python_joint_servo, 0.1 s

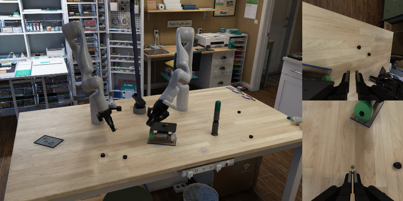R joints -38 28 -34 126 -8 33 105, 370 -291 108, -1 33 -94, 100 2 0, 3. L joints 31 37 2 90 -48 45 3, 501 -96 177, 0 -57 -82, 0 -82 57, 13. Camera 1773 -578 891, -86 33 -39, 35 94 1
right.servo_j([-0.655, 0.483, -0.590, 2.206, -0.144, 0.579, 1.824])
right.gripper.move(0.003)
left.servo_j([0.534, 0.654, 0.035, 1.566, -0.832, 0.785, 0.058])
left.gripper.move(0.013)

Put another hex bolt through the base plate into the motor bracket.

right.servo_j([-0.563, 0.514, -0.625, 2.163, -0.193, 0.558, 1.747])
left.servo_j([0.533, 0.654, 0.034, 1.567, -0.834, 0.785, 0.060])
